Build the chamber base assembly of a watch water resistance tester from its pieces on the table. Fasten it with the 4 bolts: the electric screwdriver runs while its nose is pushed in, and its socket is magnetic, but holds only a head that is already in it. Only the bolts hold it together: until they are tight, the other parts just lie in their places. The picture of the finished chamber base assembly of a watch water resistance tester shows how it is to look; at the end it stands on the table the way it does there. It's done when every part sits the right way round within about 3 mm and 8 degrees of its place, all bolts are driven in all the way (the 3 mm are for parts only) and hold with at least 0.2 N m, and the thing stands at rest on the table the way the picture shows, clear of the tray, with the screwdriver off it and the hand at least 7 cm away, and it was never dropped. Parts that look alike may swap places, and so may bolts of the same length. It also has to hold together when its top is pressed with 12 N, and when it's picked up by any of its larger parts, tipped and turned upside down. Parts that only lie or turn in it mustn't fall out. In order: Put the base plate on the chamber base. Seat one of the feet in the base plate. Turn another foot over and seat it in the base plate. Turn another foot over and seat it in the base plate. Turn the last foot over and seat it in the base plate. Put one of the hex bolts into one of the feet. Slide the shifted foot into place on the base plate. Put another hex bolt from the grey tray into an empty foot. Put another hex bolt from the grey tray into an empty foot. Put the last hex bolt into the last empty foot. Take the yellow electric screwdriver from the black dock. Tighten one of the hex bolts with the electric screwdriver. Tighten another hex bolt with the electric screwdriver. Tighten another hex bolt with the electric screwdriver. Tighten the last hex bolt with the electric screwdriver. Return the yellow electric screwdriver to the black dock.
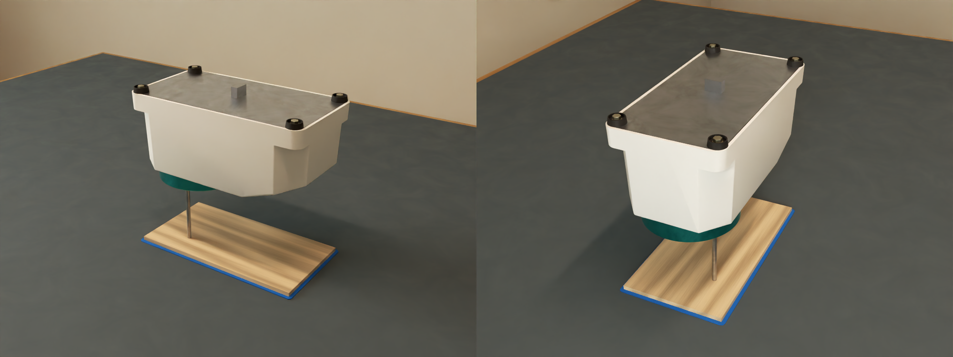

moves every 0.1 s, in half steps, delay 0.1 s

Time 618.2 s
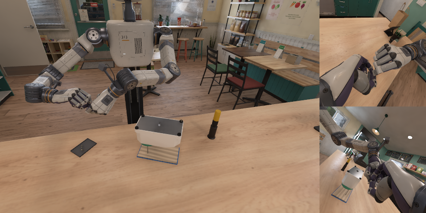C533 R425594400571571499570430490000t518534607i520551607m507544565r491541558l479540553e343589473 L424597401429557541527468591000t518460606i520450607m506455564r490457557l478459552e517580467

hold
hold
Rr500501499
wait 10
Ll500500501
Lt500500499i499498500m500501503r500501502
Lt500505501i499492501m500500506r500501503l501501505
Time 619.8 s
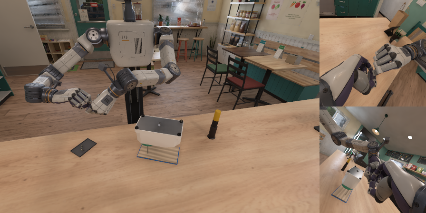C533 R425594400571571499570430490000t518534607i520551607m507545564r490542557l479541552e343589473 L424597401429557541527468591000t518460606i520449607m506456565r490458558l478459552e517580467

Lt500509502i498489501m500500504r500501505l500501504
Li499491501m500502505l501502504
Lt501506501m500501504l501502503
Lt500502499r500500502l501501503
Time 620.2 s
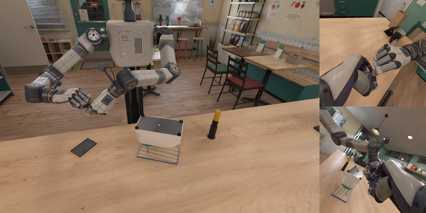C533 R425595400571571499570430490000t518534607i520551607m507545564r490542557l479541552e343589473 L424597401429557541527468591005t517468608i518439608m506457571r490459562l479461557e517580467

Lt500500499m500499502r500500502
Rt501503498 Lt500499499r500500502
Ll500499501
Lr500501501
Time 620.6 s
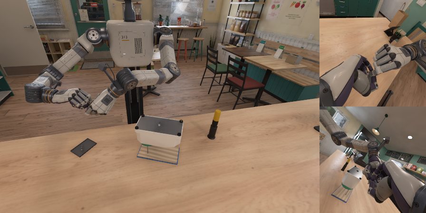C533 R425595400571571499570430490000t518534607i520550607m507545564r490542557l479541552e343589473 L424597401429557541527468591007t518469606i518438608m506457574r490459565l479461559e517580467

Rt500503498 Lr500501501
hold
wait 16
R498498500 L504498497
R494494501 L508494497e512488496
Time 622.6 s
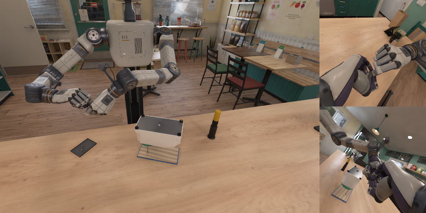C533 R425594400571571499570430490000t519534607i520550607m507545564r490542557l479541552e343589473 L424597401429557541527468591006t518468606i518438608m506456574r490460566l479461560e517579467

R490492500 L513490494
R490490500 L521488493e523478494
R492486501500500502500 L536488494497498496500e540476496
R501488504501500506500 L549488500497494494500e557478501
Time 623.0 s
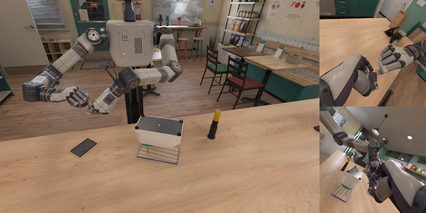C533 R423592400570571499571430490000t519534607i520550607m507545564r490542557l479541552e342588473 L429595399429558540526468591006t518468606i518438608m506456574r490460566l479461560e522575466

R518494509502502510500 L566490506495492493500
R537502514502504516500 L579492512493492491500
R559510517505504521500 L590494520492490487500
R578516520506504525500 L599496525492488485500
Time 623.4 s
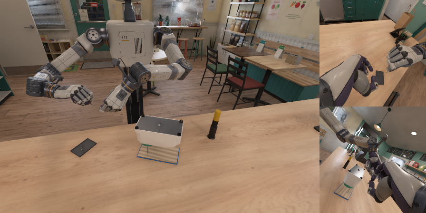C533 R430593402562578500578438487000t519534607i520550607m507545564r490542557l479541552e341585471 L445593402431564533518471594006t518468606i518438608m506456574r490460566l479461560e538574469

R593522522505506532500 L603498526490486485500
R599524525505506534500 L603500526490486485500
R601526527507506533500 L601500527492488485500
R603528526507506533500 L601500527492488485500
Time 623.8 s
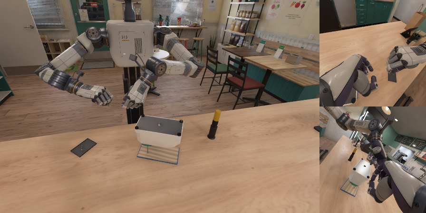C533 R447598407545589502588456482000t519534607i520550607m507545564r490542557l479541552e345583465 L464593406435573522506477597006t518468606i518438608m506456574r490460566l479461560e552574476

R601528527505506534500 L601502527492488485500
R601528527505506534500e581490437 L603500526489486483500
R595528526505508534500 L603498526490486485500
R589530522505506530500 L603498526490486485500
